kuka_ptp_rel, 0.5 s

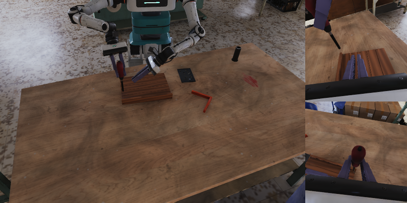R joints 78 51 -78 100 -123 57 -140, 648 -210 974, 67 19 -71, 27 -96 0, 29. L joints 57 10 -65 67 86 -48 132, 562 -142 865, 15 -79 -59, -99 -14 -7, 8. Torso joints 354. Base. Camera 1592 -123 1693, -71 6 -70, 9 100 0

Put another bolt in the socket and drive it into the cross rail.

R: PTP_REL {A1 3.11, A2 0.88, A3 1.90, A4 10.97, A5 5.55, A6 3.98, A7 -2.30}
R: GRIP(1.0)
L: PTP_REL {A1 6.74, A2 9.46, A3 -1.49, A4 10.72, A5 3.33, A6 -15.67, A7 -8.16}
L: GRIP(9.0)
